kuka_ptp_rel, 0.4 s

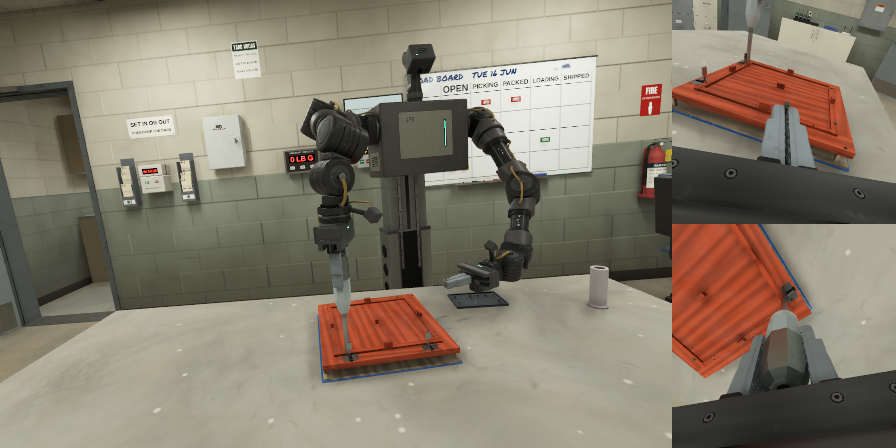R joints 90 31 -123 42 -67 24 43, 639 -469 209, 0 0 -100, 89 -46 0, 34. L joints 49 0 -125 42 43 30 -101, 503 -144 98, 11 -99 -7, -99 -11 0, 2. Torso joints 847. Base. Camera 1255 -586 428, -97 18 -16, 20 98 -9

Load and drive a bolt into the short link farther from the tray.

R: PTP_REL {A1 -0.13, A2 -0.25, A3 -0.07, A4 -0.35, A5 0.05, A6 0.15, A7 -0.02}
R: GRIP(24.1)
L: PTP_REL {A1 -0.17, A2 -0.07, A3 0.10, A4 -0.28, A5 0.00, A6 0.20, A7 -0.01}
L: GRIP(3.1)
